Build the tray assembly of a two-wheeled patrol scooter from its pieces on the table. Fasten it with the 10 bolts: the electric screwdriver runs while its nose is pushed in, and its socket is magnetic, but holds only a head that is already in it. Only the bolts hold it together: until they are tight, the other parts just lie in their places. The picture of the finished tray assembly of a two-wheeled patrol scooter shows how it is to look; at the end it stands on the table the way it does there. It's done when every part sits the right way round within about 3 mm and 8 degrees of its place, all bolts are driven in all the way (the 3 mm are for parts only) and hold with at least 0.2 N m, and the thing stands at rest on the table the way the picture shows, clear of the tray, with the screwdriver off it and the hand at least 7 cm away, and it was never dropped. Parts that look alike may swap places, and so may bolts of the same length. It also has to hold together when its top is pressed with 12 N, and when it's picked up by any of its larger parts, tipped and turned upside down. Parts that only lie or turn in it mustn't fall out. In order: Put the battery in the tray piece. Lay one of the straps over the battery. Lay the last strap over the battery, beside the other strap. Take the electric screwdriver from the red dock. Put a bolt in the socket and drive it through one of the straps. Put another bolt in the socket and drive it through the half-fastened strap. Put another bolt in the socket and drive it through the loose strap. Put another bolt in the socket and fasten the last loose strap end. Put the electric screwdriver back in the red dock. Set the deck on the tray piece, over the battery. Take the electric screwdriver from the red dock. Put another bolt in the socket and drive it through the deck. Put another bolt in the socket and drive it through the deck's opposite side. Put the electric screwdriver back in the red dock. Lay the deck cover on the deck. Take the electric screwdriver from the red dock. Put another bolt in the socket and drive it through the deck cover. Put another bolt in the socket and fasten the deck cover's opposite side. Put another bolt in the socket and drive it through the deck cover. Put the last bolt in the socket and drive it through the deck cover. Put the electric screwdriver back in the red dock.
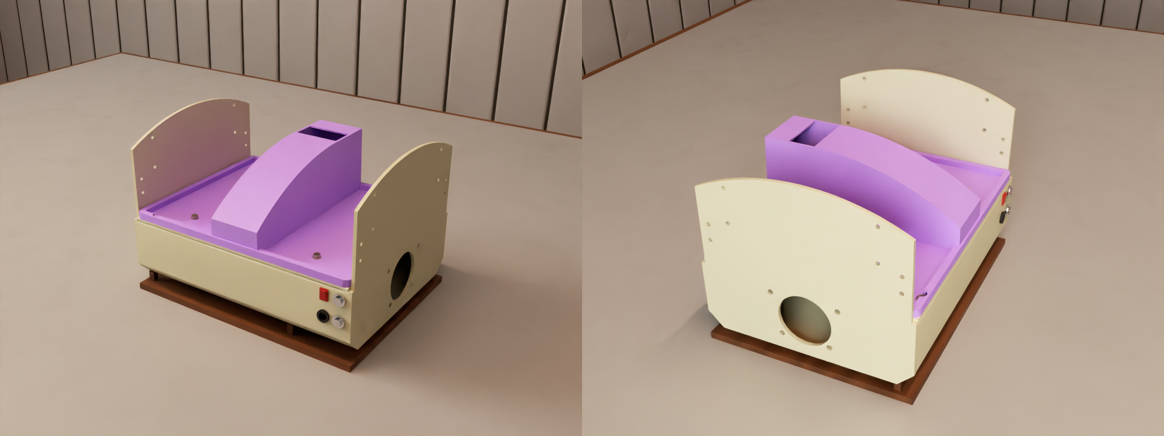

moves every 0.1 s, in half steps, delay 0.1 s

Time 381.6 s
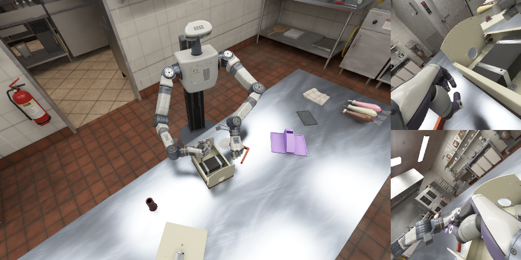C549 R505722420578500562562492422000t518532622i522543623m505541622r490539575l479537573e422737483 L541755414495596471492529595003t517466607i518439608m507456574r490460566l478461560e592709517

R497500496
R496494498
R496488498
R498482499
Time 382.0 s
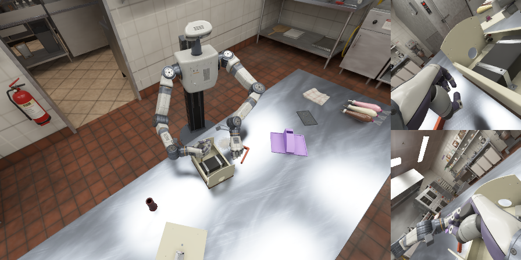C549 R505721419578499562562492422000t517532622i522543623m505541622r490539575l479537573e422736483 L541755414495596471492529595003t517466607i518439608m507456574r490460566l478461560e592709518

R498476499
R497478501 L501498503
hold
R500496500
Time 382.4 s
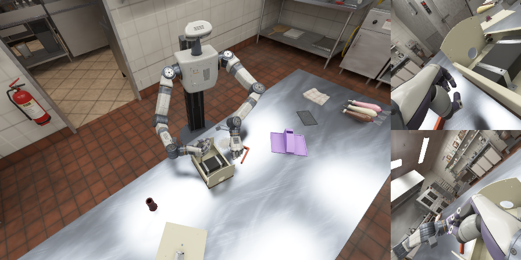C549 R505717419578498562562492422000t517532622i522543623m505541622r490539575l479537573e421736483 L541755414495596471492529595003t517466607i518439608m507456574r490460566l478461560e592709518

hold
hold
hold
hold
hold
